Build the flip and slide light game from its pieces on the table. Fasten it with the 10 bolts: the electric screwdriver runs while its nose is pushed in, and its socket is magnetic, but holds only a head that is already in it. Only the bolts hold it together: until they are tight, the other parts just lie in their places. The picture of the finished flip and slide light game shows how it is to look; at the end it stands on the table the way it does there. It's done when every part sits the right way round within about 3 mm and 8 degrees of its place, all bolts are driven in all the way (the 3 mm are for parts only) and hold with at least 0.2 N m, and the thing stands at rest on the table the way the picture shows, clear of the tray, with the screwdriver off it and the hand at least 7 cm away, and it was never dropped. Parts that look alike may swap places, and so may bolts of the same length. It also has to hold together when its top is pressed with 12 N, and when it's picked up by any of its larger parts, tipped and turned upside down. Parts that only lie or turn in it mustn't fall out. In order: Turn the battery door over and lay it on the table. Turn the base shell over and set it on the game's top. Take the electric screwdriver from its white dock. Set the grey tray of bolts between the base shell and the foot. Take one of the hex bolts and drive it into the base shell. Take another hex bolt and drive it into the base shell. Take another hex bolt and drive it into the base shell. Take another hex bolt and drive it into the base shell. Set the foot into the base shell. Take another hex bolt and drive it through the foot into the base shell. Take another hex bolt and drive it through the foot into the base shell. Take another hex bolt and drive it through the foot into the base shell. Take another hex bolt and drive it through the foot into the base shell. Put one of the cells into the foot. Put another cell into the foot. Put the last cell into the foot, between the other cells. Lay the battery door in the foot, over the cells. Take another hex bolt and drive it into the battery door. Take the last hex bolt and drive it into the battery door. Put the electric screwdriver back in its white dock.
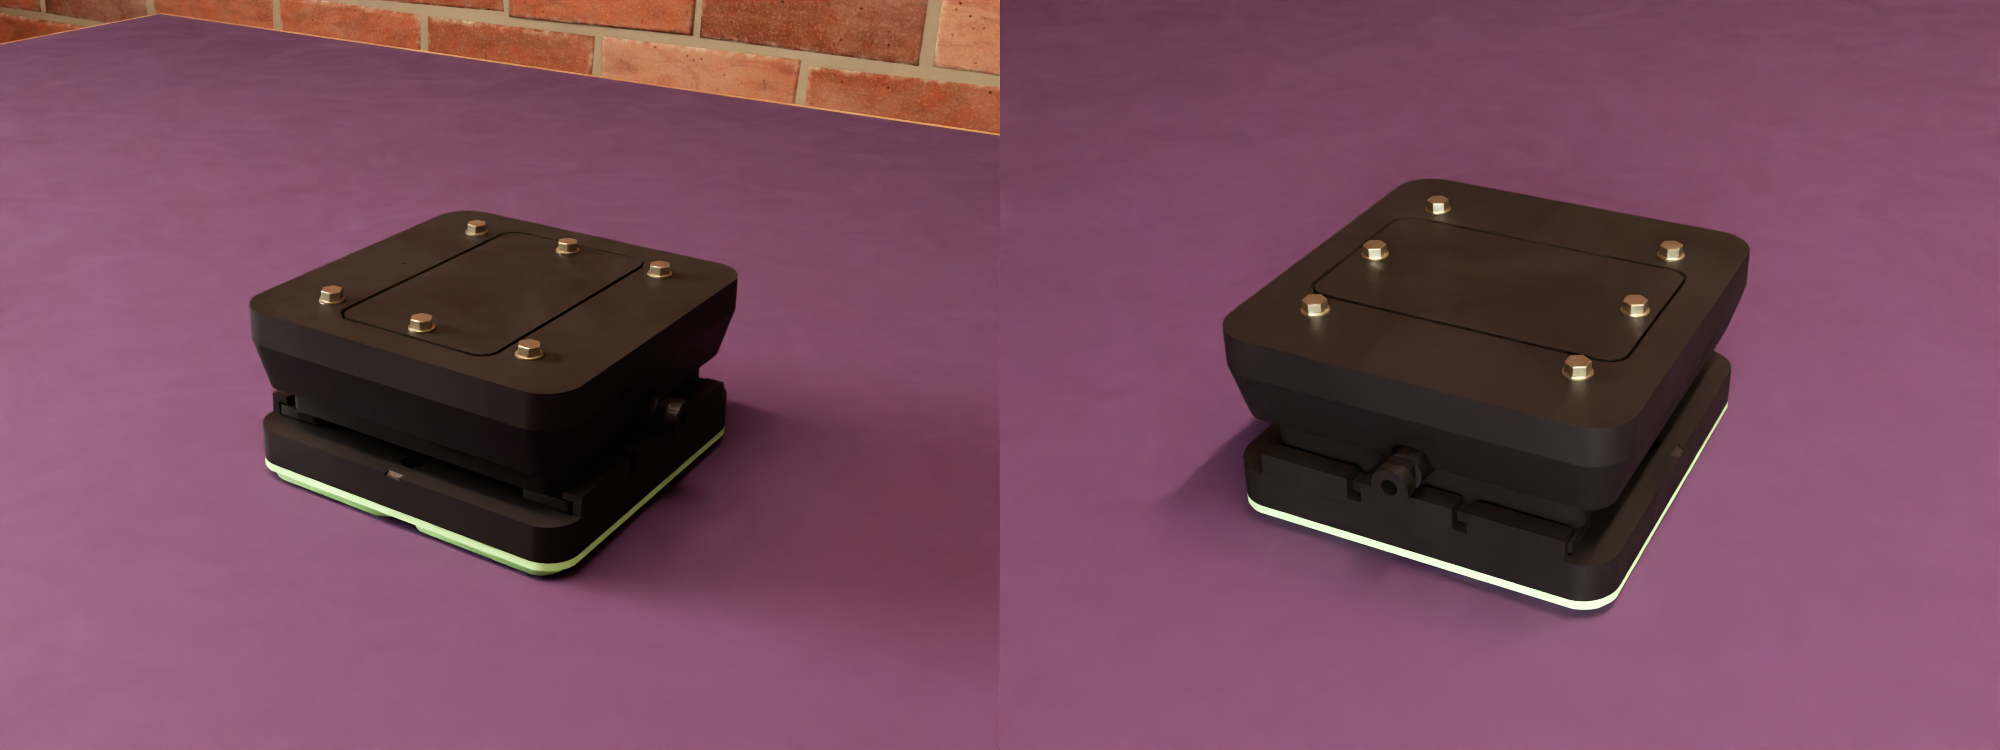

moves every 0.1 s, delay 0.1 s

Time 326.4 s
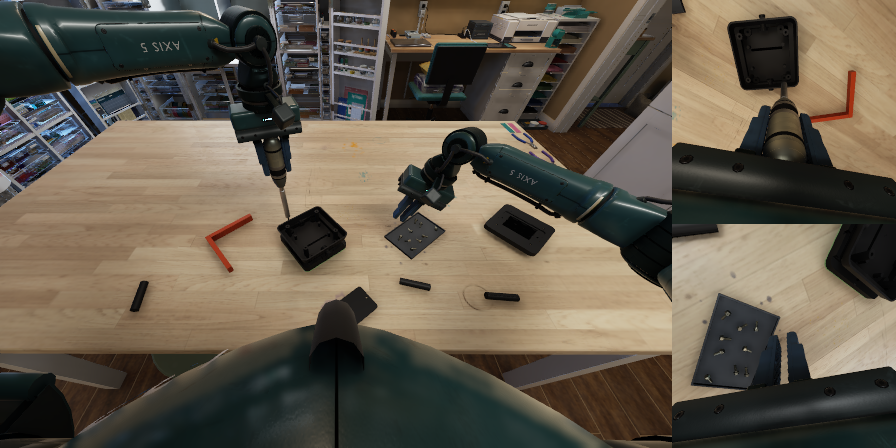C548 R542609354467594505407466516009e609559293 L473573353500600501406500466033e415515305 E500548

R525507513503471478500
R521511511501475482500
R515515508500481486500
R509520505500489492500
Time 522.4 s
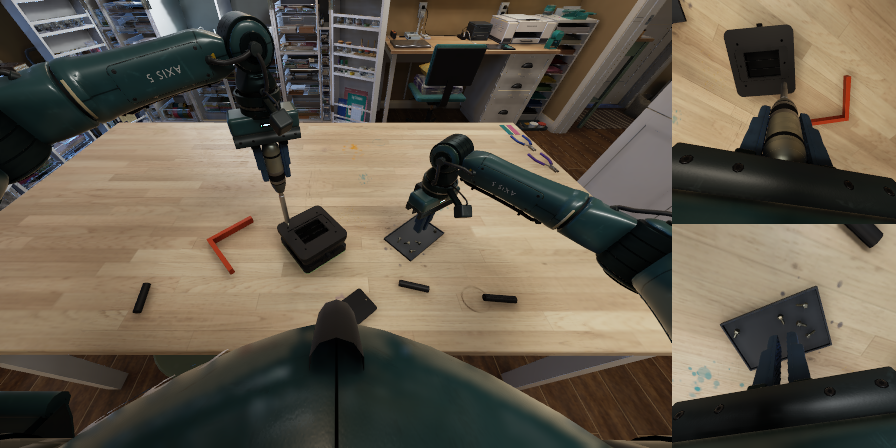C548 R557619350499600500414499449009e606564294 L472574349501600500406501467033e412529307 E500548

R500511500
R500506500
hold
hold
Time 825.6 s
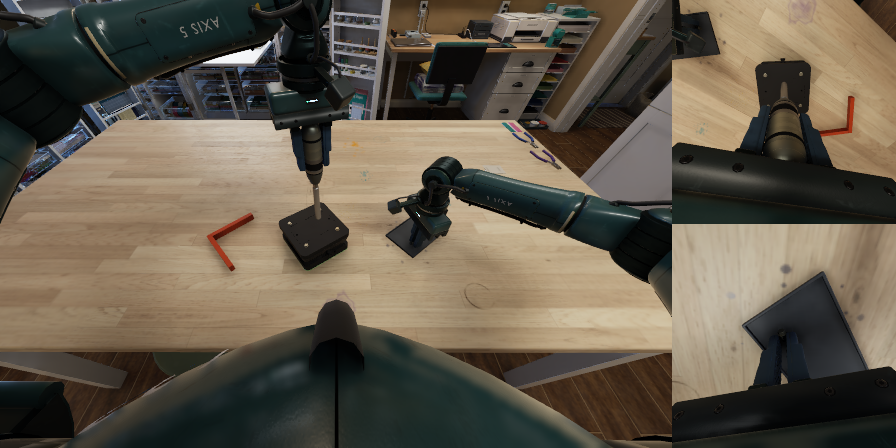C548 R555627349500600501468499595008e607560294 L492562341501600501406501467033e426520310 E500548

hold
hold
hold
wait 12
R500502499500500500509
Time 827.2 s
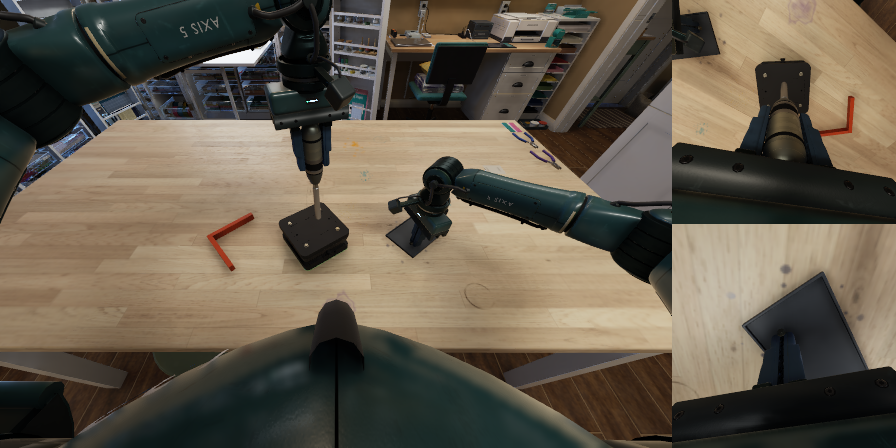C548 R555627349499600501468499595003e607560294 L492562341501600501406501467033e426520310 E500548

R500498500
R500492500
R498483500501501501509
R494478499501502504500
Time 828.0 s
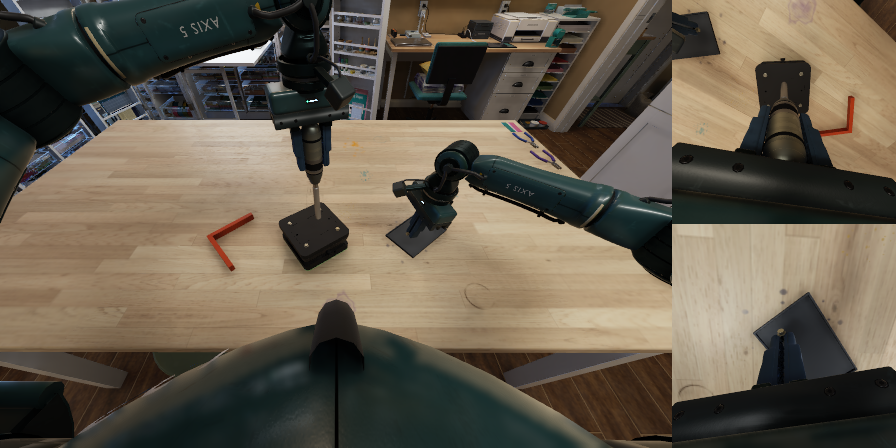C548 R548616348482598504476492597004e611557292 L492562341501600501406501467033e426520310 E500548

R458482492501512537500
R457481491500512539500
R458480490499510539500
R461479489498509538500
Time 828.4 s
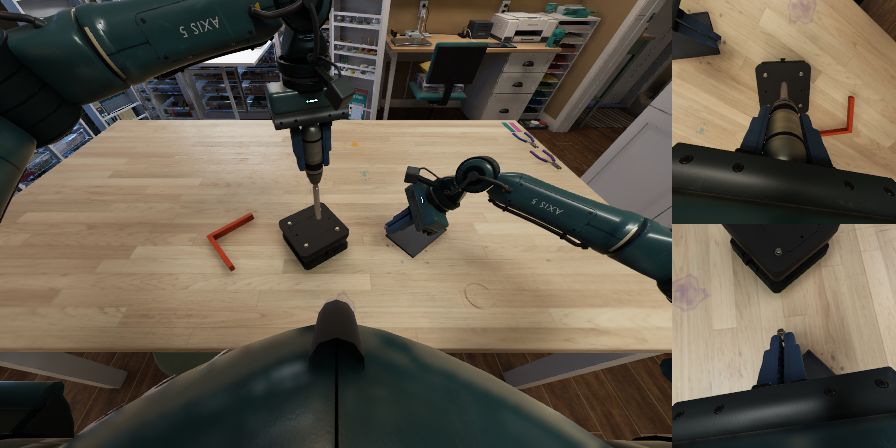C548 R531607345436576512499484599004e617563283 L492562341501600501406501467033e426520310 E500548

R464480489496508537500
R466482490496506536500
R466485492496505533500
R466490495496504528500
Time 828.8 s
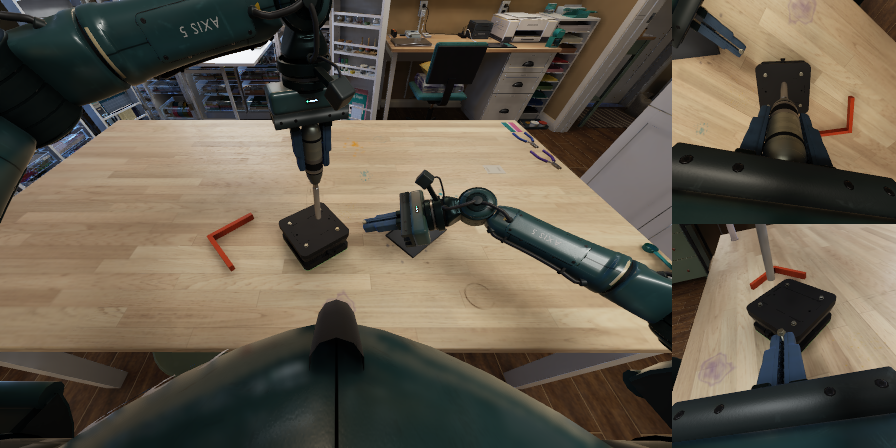C548 R517599341408536517516493599004e617574274 L492562341501600501406501467033e426520310 E500548

R466498498497502520500
R466506502498501512500
R469510505
R472511505500500501500
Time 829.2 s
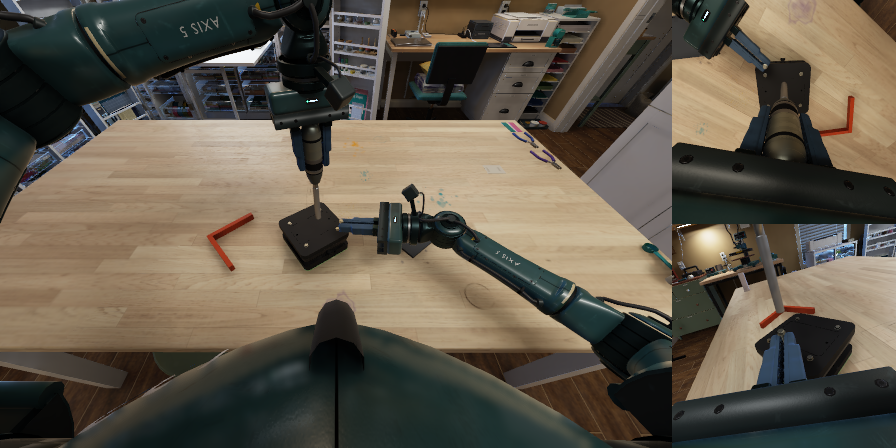C548 R503599341403513519519501598004e607588272 L492562341500600501406501467033e426520310 E500548

R477508504
R482507502
R487504500
R491502499
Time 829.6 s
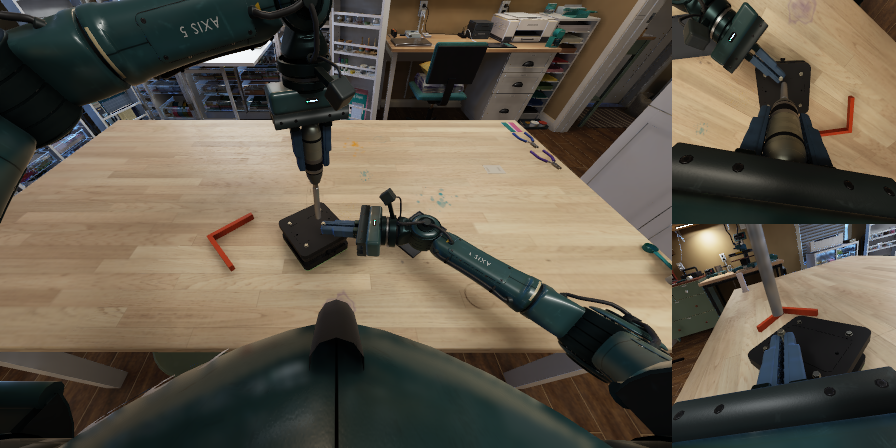C548 R494602342403512519519501598004e600592276 L492562341500600501406501467033e426520310 E500548

R496501500
R499500500
hold
hold
hold
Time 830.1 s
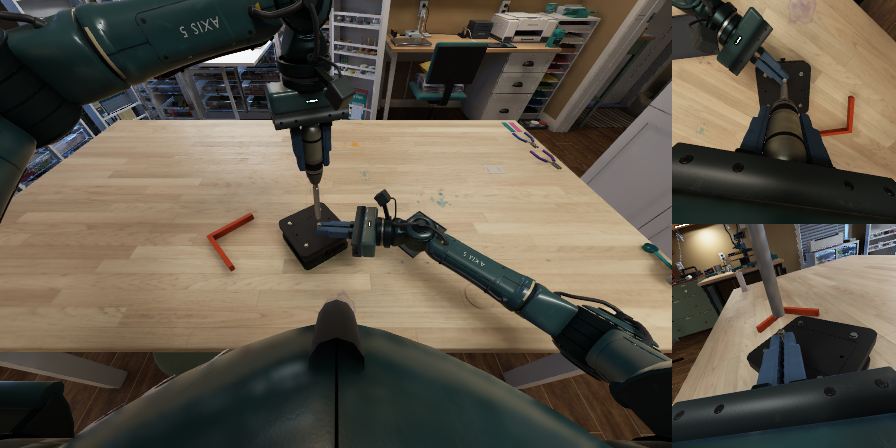C548 R493602342403513519519501598004e598593276 L492562341501600501406501467033e426520310 E500548

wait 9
L500501499
L501503499
L501506499
L500507498
L499507498
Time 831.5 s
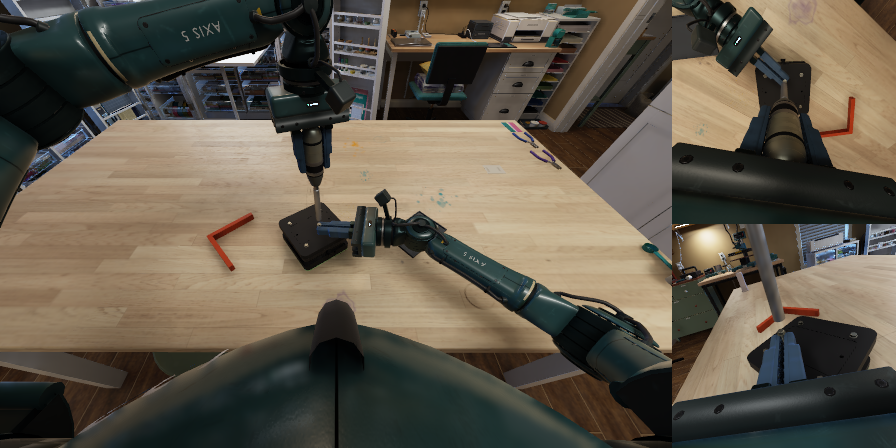C548 R493602342403513519519501598004e598593276 L493563341501600501406501467033e426521310 E500548

L500506499
L500506500
L500505500
L500505500
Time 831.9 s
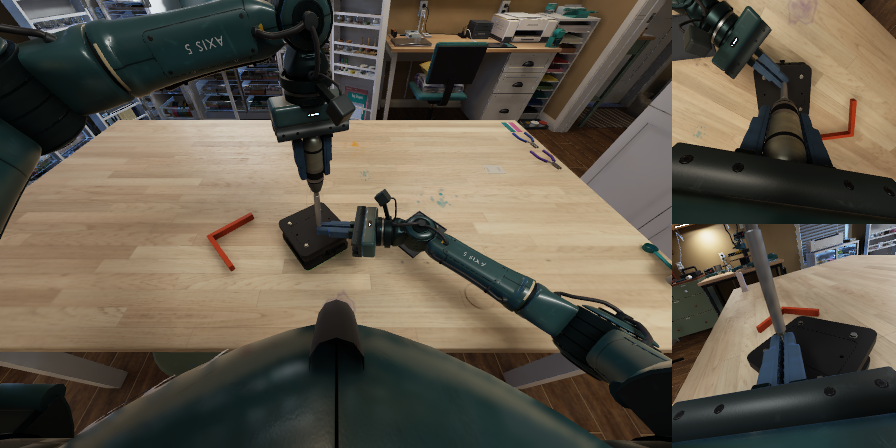C548 R493603342403513519519501598004e598593276 L493566340501600501406501467033e425522311 E500548

L500506500
R500497500500500501509 L500506500
L500505499
hold
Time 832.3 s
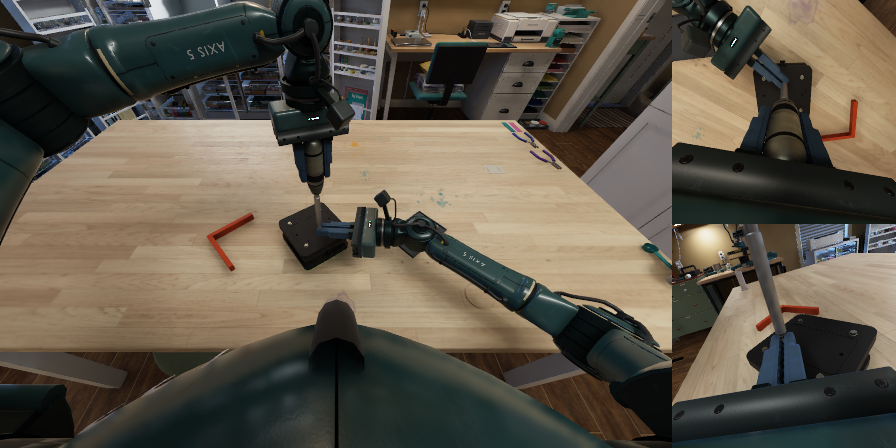C548 R493603342403513519519501598004e598593276 L493568340501600501406501467033e425523311 E500548

hold
R499498500 L500503500
hold
hold
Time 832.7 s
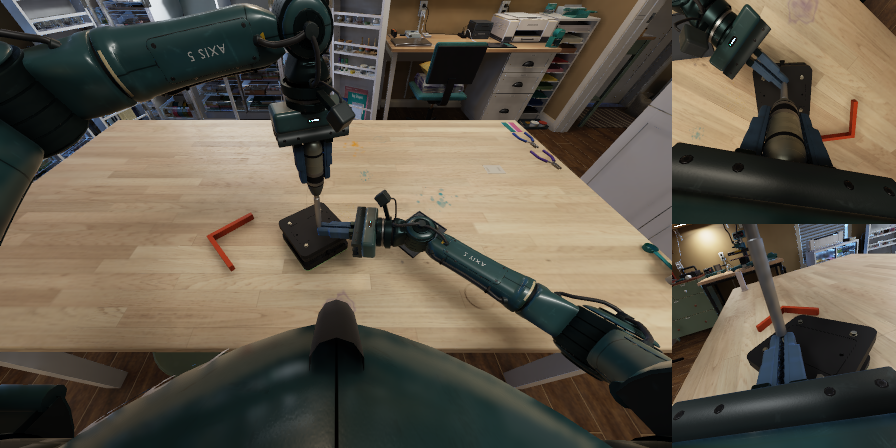C548 R493603342403513519519501598004e598593276 L493568340500600501406501467033e425523311 E500548

hold
hold
hold
hold
hold
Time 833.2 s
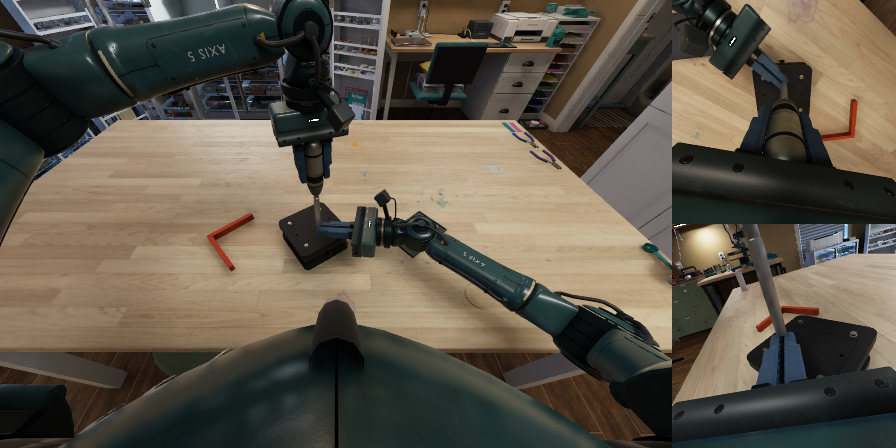C548 R492603342403513519519501598004e598593276 L493568340500600501406500466033e425523311 E500548

hold
hold
hold
hold
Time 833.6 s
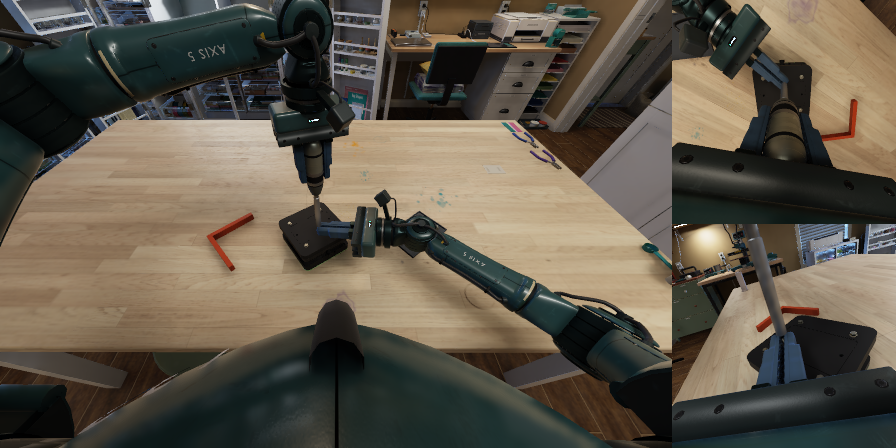C548 R493603342403513519519501598004e598593276 L493568340500600501406500466033e425523311 E500548

R500499500500500501490
hold
R500498500 L501502500
L501501500
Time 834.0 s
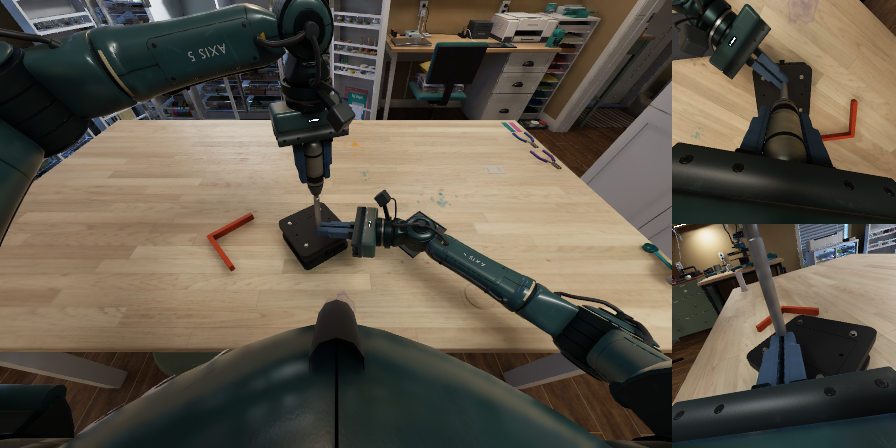C548 R493603342403513519519501598004e598593276 L493568340500600501406500466033e425523311 E500548

R499498499500500501515
R499499499500500501510 L501500499
hold
hold
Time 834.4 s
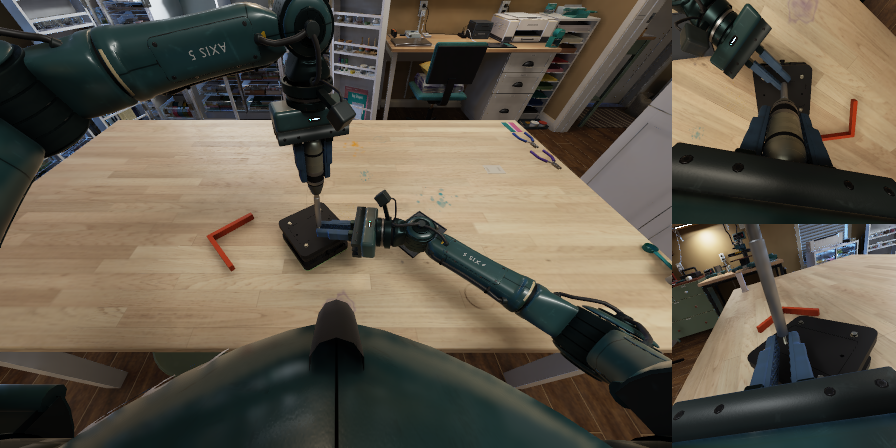C548 R492602342403512519519502598018e598593276 L493568340500600501406500467033e425523311 E500548

R501502500
hold
hold
hold
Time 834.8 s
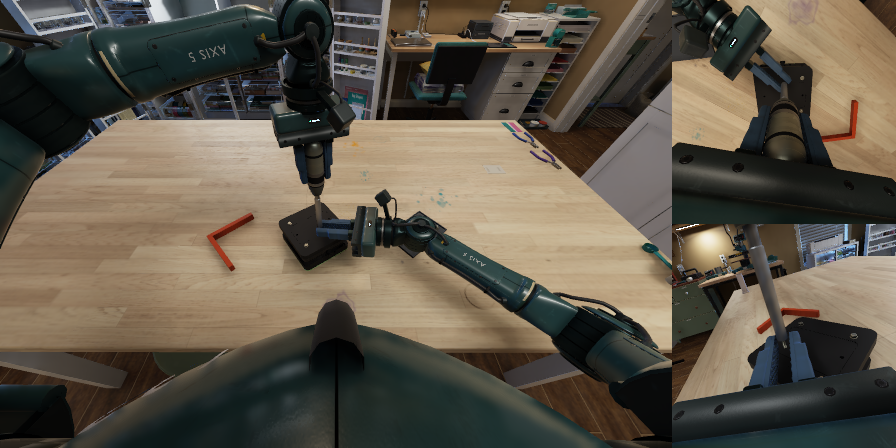C548 R492602342403512519519502598014e598593276 L493568340501600501406501467033e425523311 E500548

hold
L500498500
hold
L500497500
L500497500
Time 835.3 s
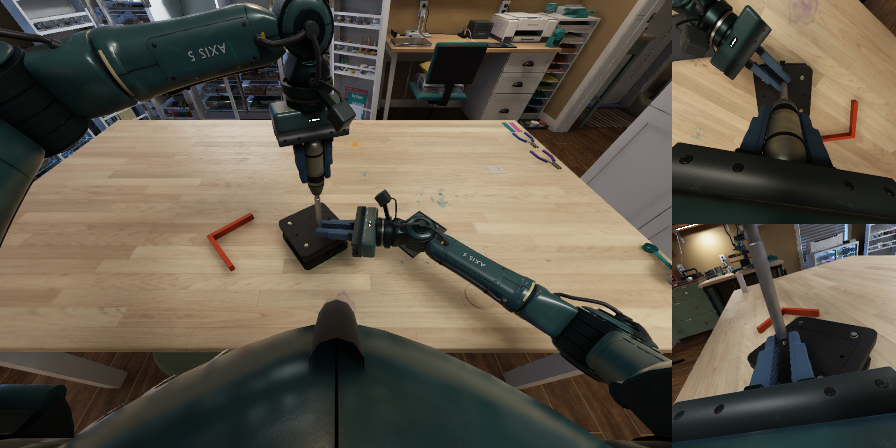C548 R492602342403512519519502598014e598593276 L493568340501600501406501467033e425523311 E500548

R500499500 L500492501
R502498500 L499487501
R507495498 L495485500
R514492496501500499500 L488486499
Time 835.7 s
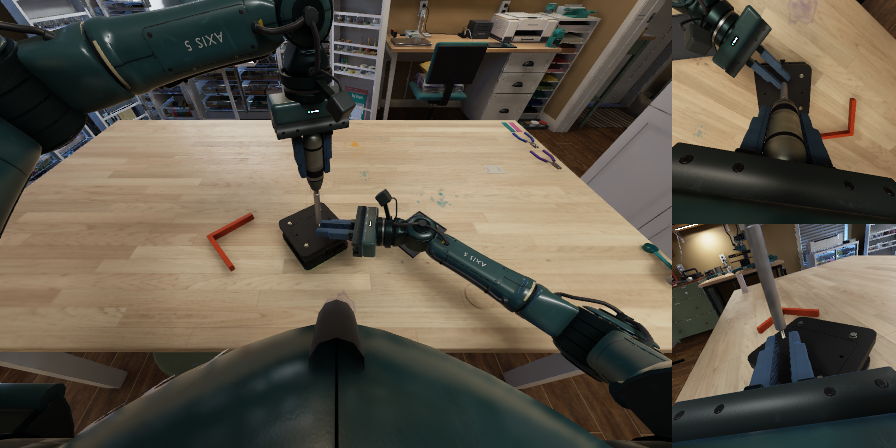C548 R493602342403512519519502598014e598593276 L493565340500600501406501466033e425522311 E500548

R523490497502500496500 L479493500
R530491499505499493500 L473503501
R539495504510496485500 L473513502
R544501509515494477500 L479518501
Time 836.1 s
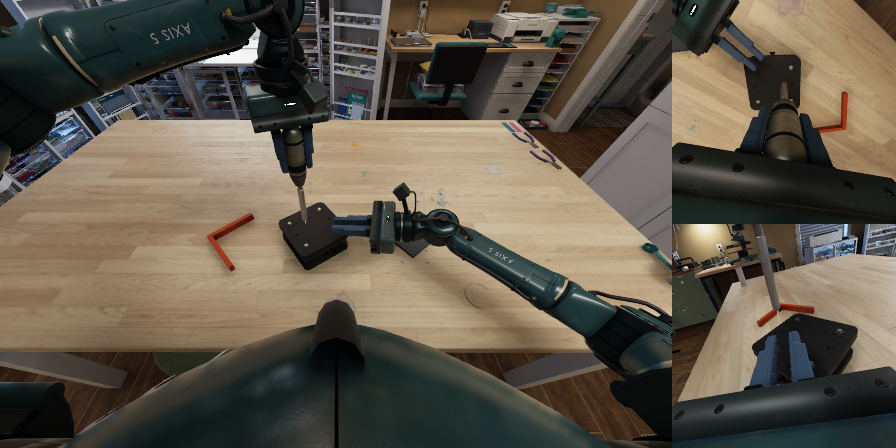C548 R503598341404518519518495598014e606588274 L483563341501600501406501466033e419522308 E500548

R547505514518491471500 L488518501e488506496
R548509515519488468500 L494516500
R549510514519485467500 L498510500
R550510513518483467500 L499505500
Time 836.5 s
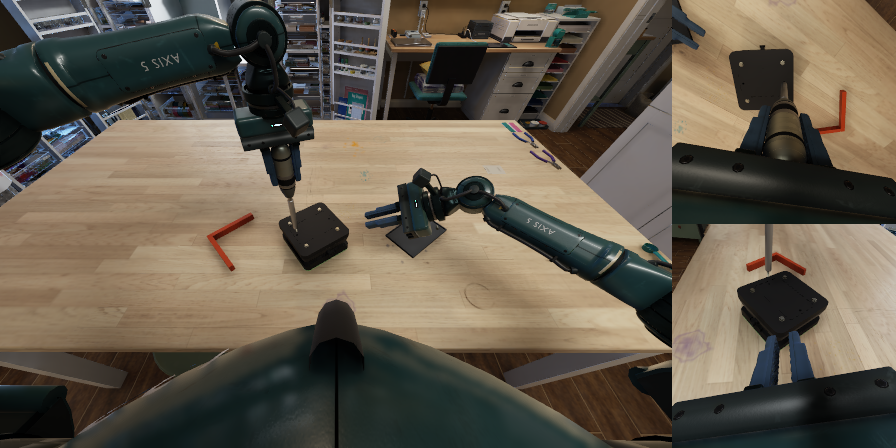C548 R522601346416553515496466594014e615574278 L479571341500600501406501467033e413525307 E500548

R548510514515481468500
R548509516513480468500
R549509516511477468500
R551508514508475468500e493478518
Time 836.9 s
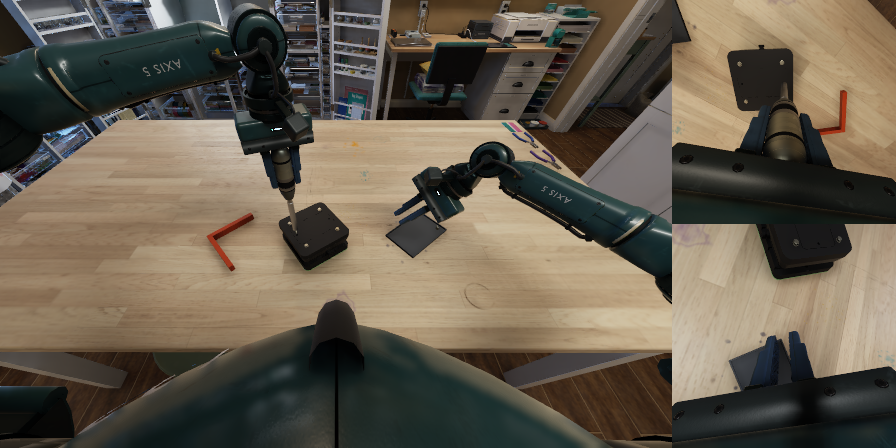C548 R542605352445583510453459578014e617563283 L479572341500600501406501467033e413526307 E500548

R550507513505475469500
R551506514503474470500
R543510512501477475500
R534514509500481480500
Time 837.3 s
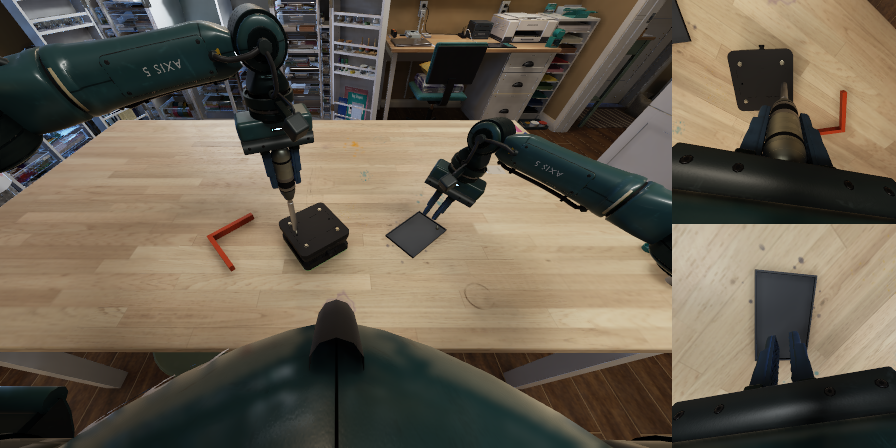C548 R563609356482598503416483552014e613556290 L479572341500600501406501467033e413526307 E500548

R522518505500487486500
R512520503500493492500
R505518501
R501513500
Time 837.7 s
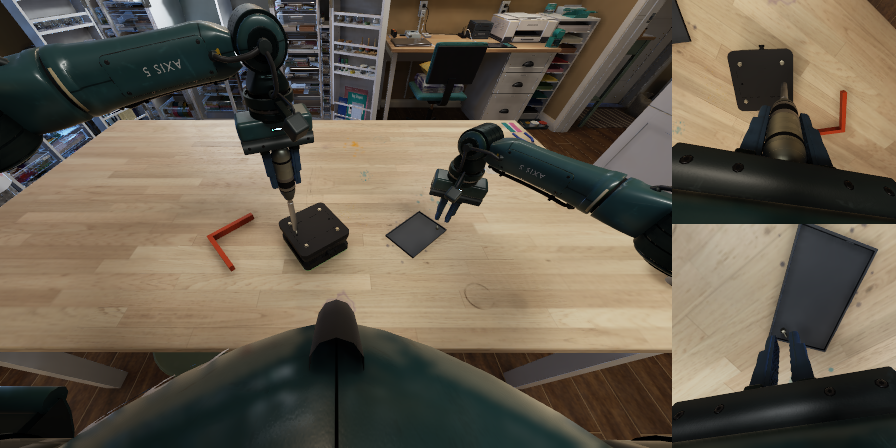C548 R572616358499600501407499538014e610555293 L479572341501600501406501467033e413526307 E500548

R499507499500500500500
hold
hold
R500500500
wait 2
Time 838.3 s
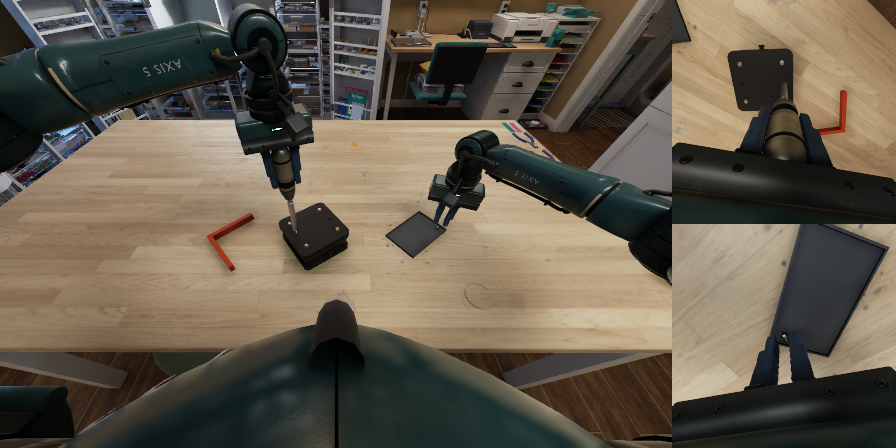C548 R572619358499600501407499538014e610556293 L479572341501600501406501467033e413526307 E500548

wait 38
R500501500500499500500 L500500500
R500503500500496500500 L500501500
R500506500500494500500 L500502500
R501510500500492500500 L500504501
R501513499500492500500 L500506501
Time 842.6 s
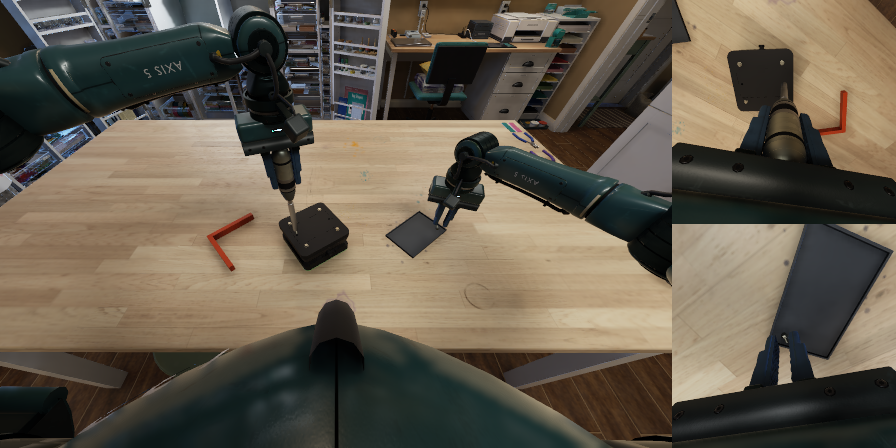C548 R572620358499600500406499533014e610557293 L479572341501600501406501467033e413526307 E500548

R501513499500494500500 L500506501
R501511500500496500500 L500505500
R501508500 L501503500
R500506499
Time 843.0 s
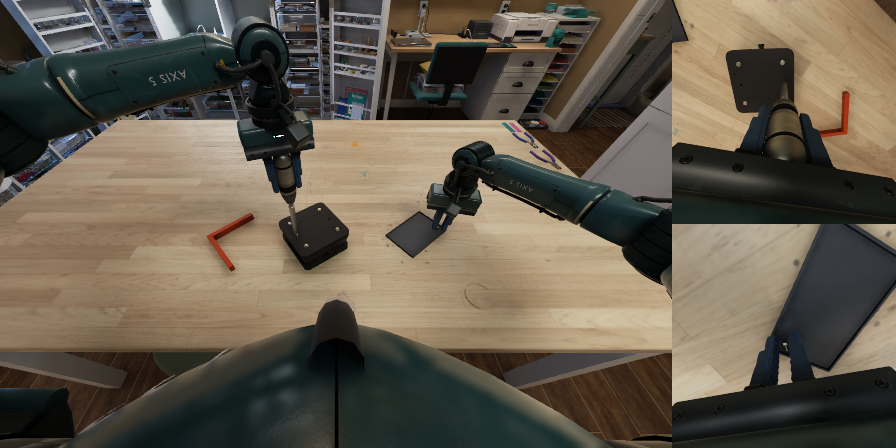C548 R572625358499600500403499524014e609559293 L479575341501600501406501467033e413527307 E500548

L501500500
R499501500
R499501500500500500486
hold
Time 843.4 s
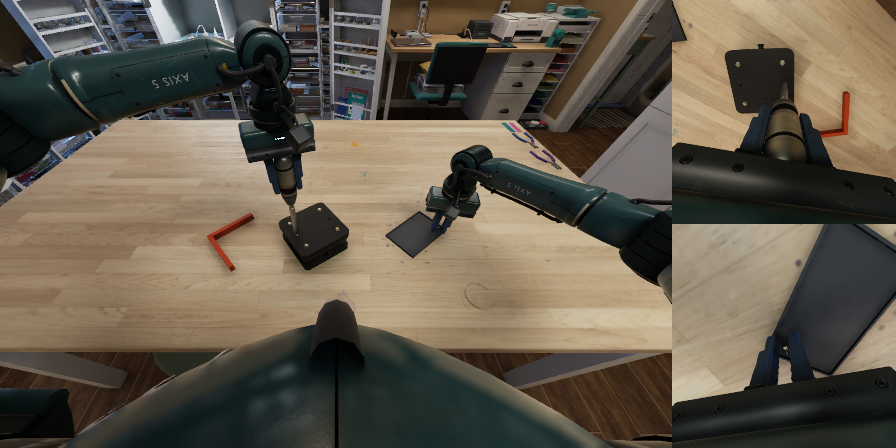C548 R572627358499600500403499524014e609559293 L479576342500600501406500467033e413527307 E500548

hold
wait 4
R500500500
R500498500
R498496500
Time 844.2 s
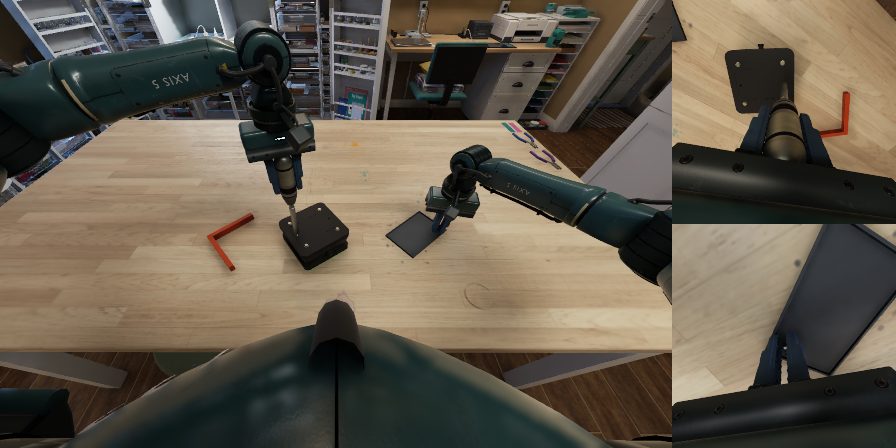C548 R572627358499600500403499524008e609559293 L479576342500600501406500467033e413527307 E500548

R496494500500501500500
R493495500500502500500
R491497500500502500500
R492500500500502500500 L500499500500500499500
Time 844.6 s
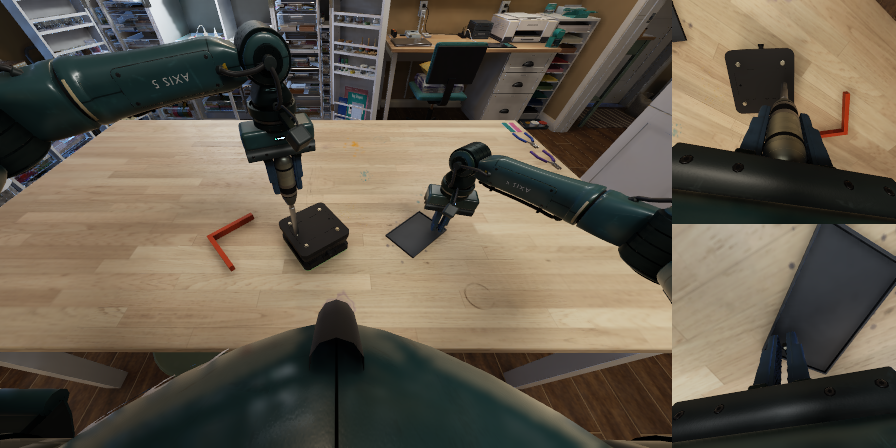C548 R570625358499600500403499525009e609559293 L479576342500600501406500467033e413527307 E500548

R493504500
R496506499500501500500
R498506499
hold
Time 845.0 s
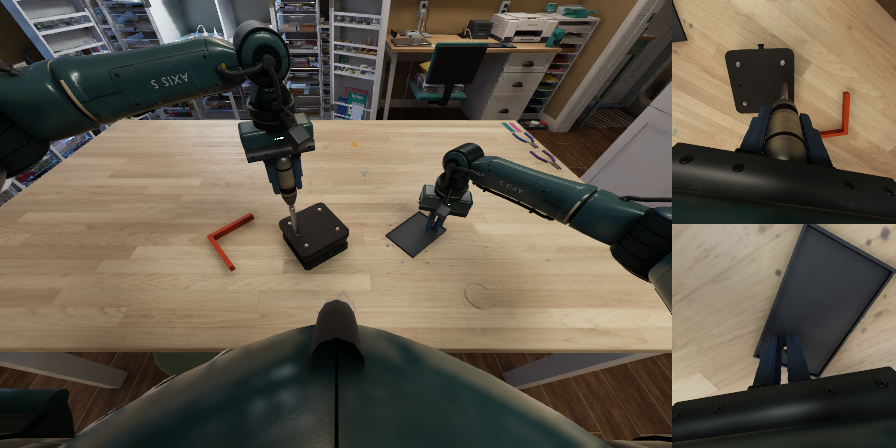C548 R568626358499600500404499527009e607559294 L479576342501600501406501467033e413528307 E500548

R500502500500500500515
R500502500500500500506
hold
hold
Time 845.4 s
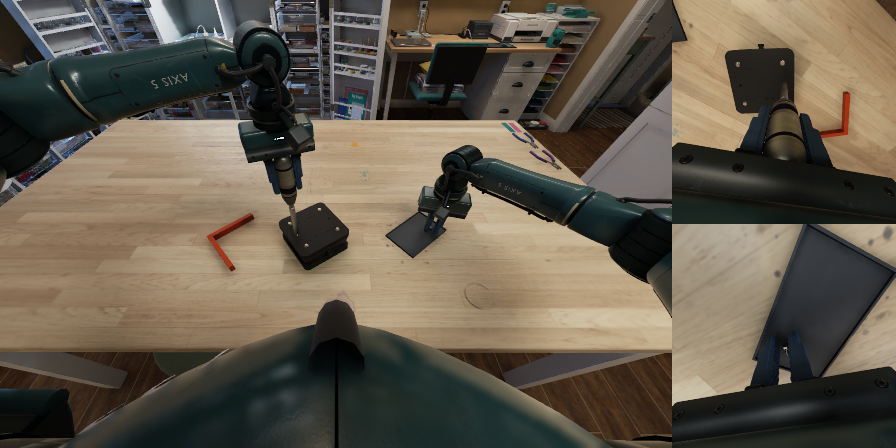C548 R567627358499600500404499527014e607560294 L479576342500600501406501467033e413528307 E500548

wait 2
R500499500
R500498500
R500496501
R500493503
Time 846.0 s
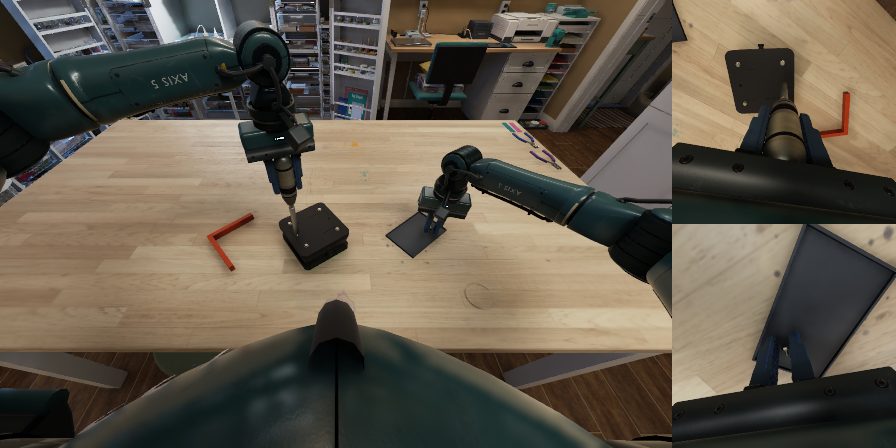C548 R567627358499600500404499527014e607560294 L479576342500600501406501467033e413528307 E500548

R500490504
R501490507
R502492509
R502494508
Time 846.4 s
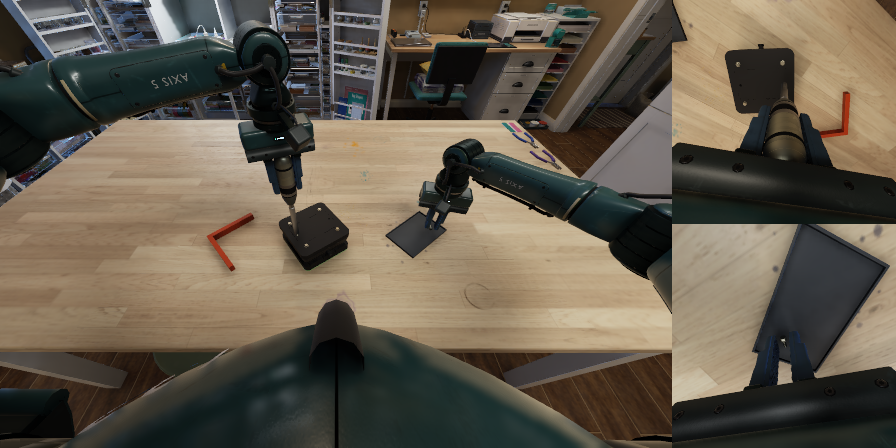C548 R567623359499600500404499528014e606559295 L479576342500600501406501467033e413528307 E500548

R502497506
hold
R501499501
hold
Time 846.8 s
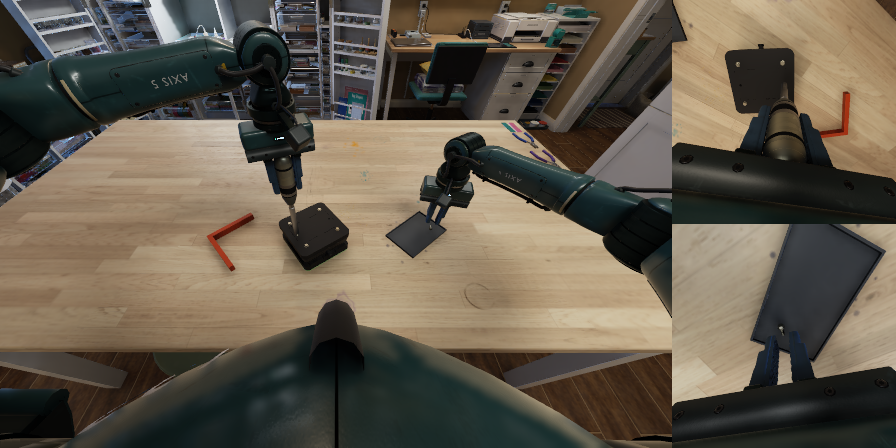C548 R568622362499600500404499528014e605558297 L479576342500600501406501467033e413528307 E500548

hold
R500500500
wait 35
R500500500500500500495
R500502500500498500500
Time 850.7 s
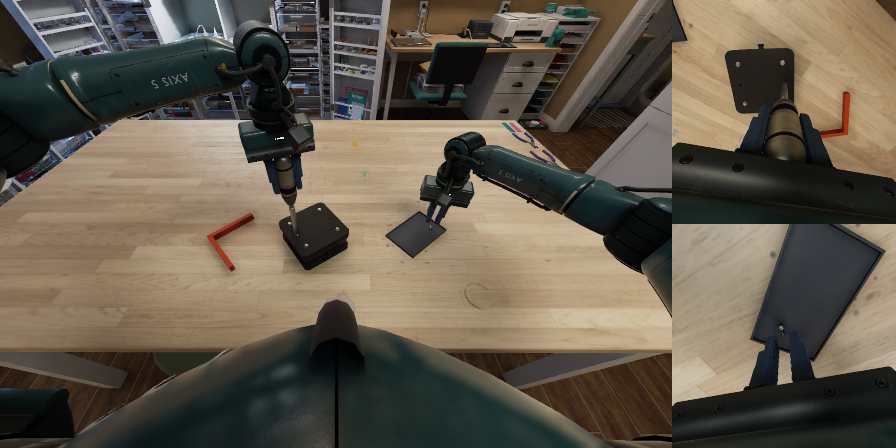C548 R568622362499600500404499527014e605558297 L479576342500600501406501467033e413528307 E500548

R500504501500496500500
R500507500500495500500
R501509499500495500500
R501510499500496500500
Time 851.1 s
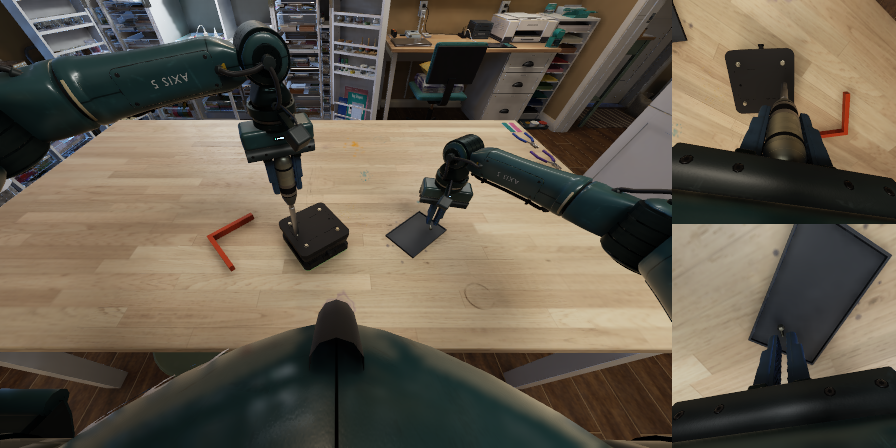C548 R568624362499600500402499522009e605558297 L479576342500600501406501467033e413528307 E500548

R501509499500497500500
R500508500
R500506501
R499505501
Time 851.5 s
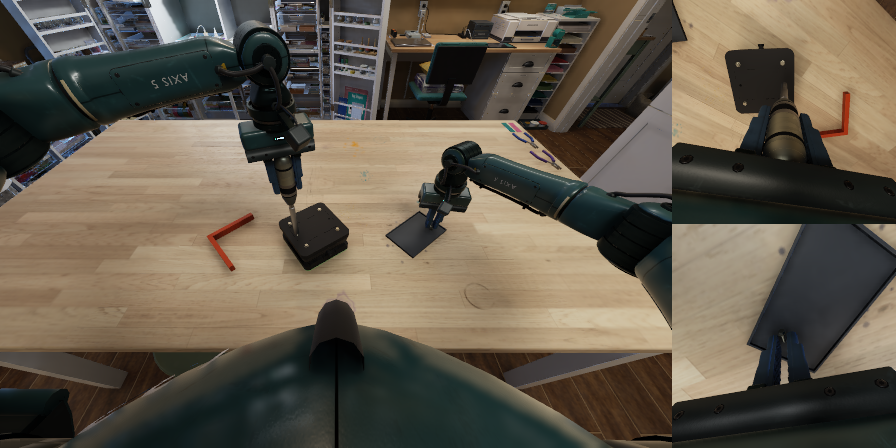C548 R569627362499600500402499519009e604560297 L479576342500600501406501467033e413528307 E500548

hold
R500500500
hold
hold
hold
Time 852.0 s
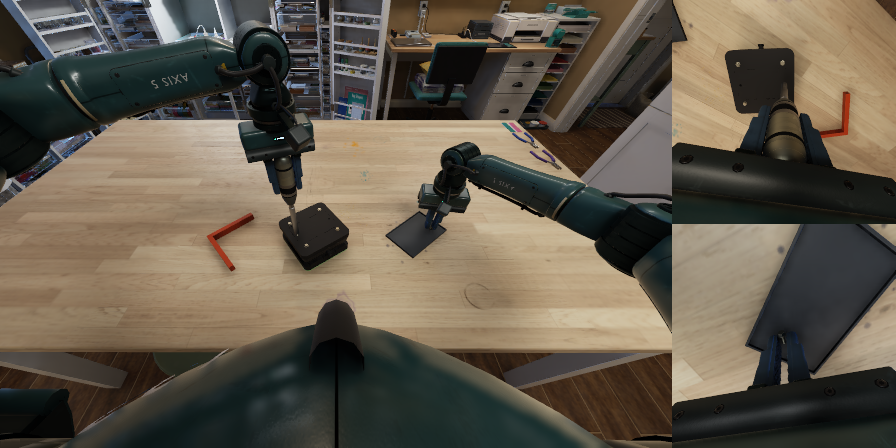C548 R569628362499600500402499519009e604560297 L479576342500600501406501467033e413528307 E500548

hold
hold
hold
R500500500500500500504
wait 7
R500499500
R500496500
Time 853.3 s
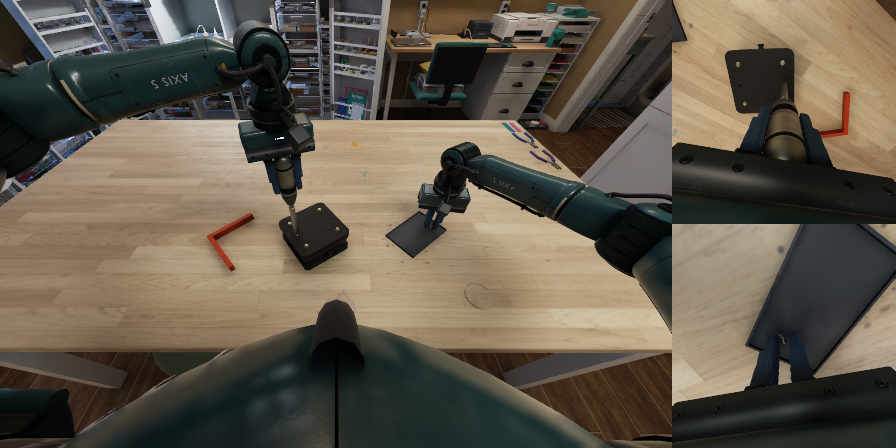C548 R569628362499600500402499519013e604560297 L479576342500600501406501467033e413528307 E500548

R500492500
R500488500
R500486501
R500488501
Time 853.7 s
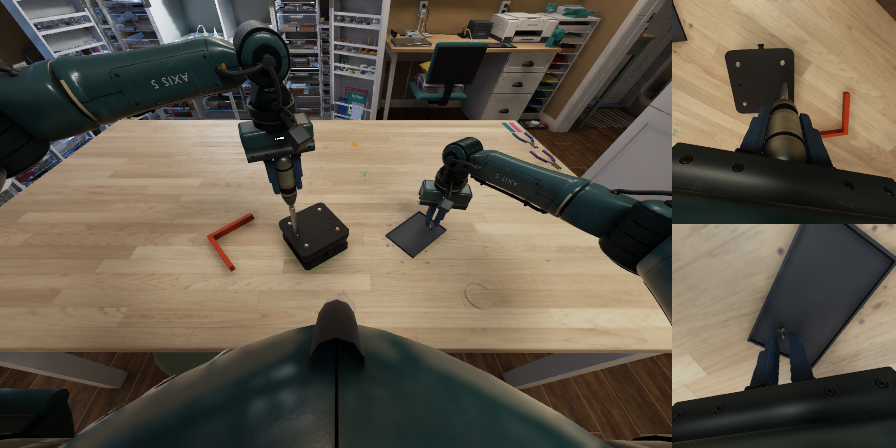C548 R569624362499600500402499519013e604559297 L479576342500600501406501467033e413528307 E500548

R500491501
R500494500
hold
hold
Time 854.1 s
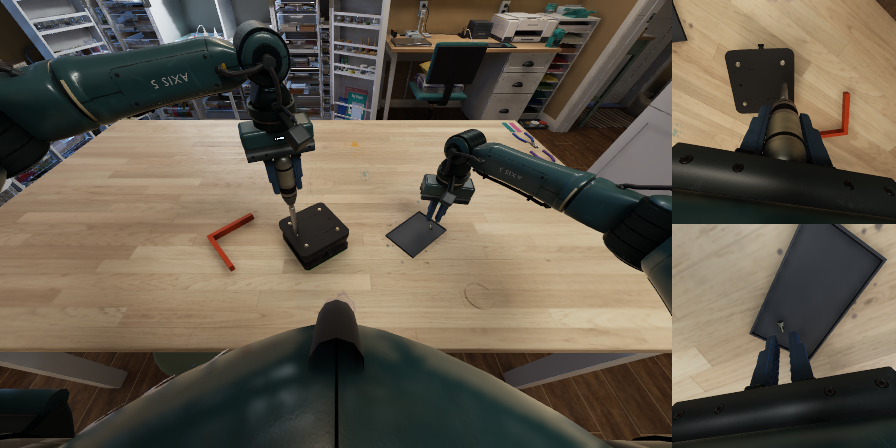C548 R568620362499600500402499519013e605557297 L479576342500600501406501467033e413528307 E500548

hold
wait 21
R500500500500500500497
R501502500500501500500
R501504500500503500500
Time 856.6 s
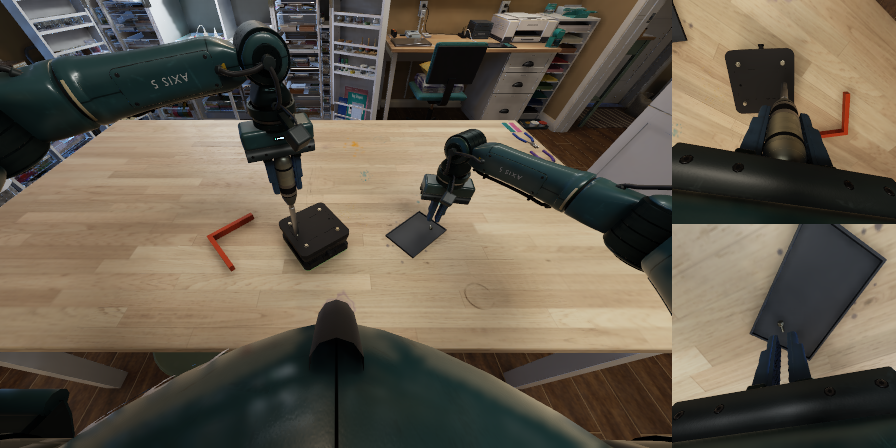C548 R568621362499600500402499519010e605557297 L479576342500600501406501467033e413528307 E500548

R501508500500506500500
R501510500500507500500
R501511500500506500500
R501511500
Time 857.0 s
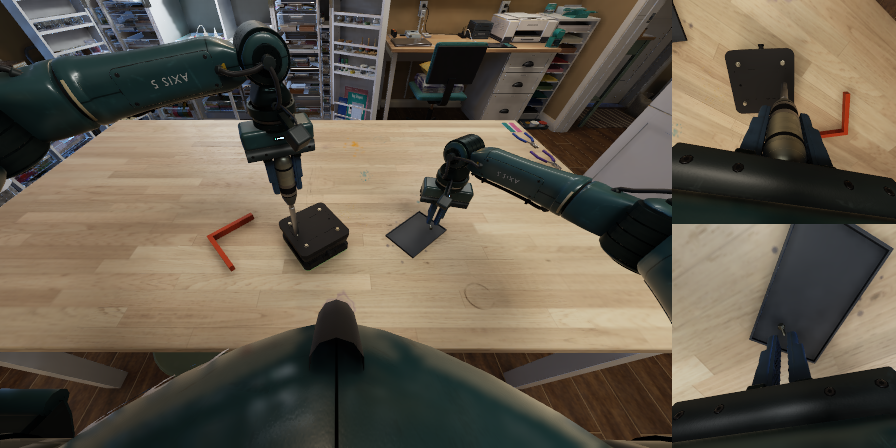C548 R569624363499600500404499527010e604558297 L479576342500600501406501467033e413528307 E500548

R500509500500502500500
R500507499500501500490
R500505499
hold
